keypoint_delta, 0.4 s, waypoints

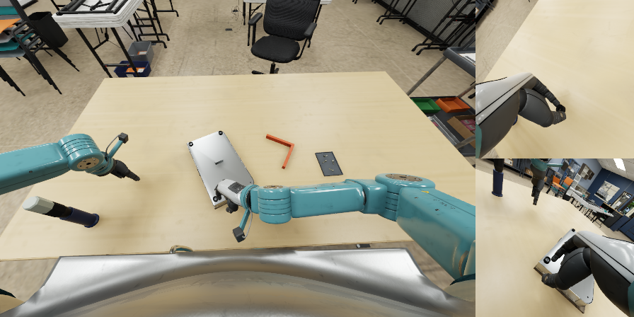R -43 522 162, -22 97 -9, -62 -7 78, 19, tips 15 23 124, 15 70 125, 6 43 74. L -375 540 262, 39 92 -5, 86 -38 -35, 6, tips 15 -31 125, 15 -61 126, 7 -43 68. Base. Head -1 58. Camera 1369, 0 85 53, 100 0 0

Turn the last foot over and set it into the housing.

R500500500497500504503500496t500500500i499500500m500500500 L501499499493504504503499500t500498499i500503499m500500501 B500500500
